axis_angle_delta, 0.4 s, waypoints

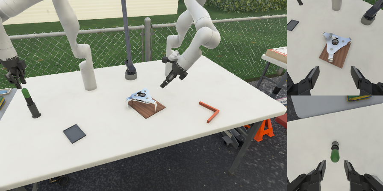R 288 -660 233, 0 -2 -100, -98 17 0, 46. L 488 85 214, -38 -39 -84, -71 70 0, 76. Camera 1204 -267 679, -78 24 -58, 30 95 0

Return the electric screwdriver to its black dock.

done
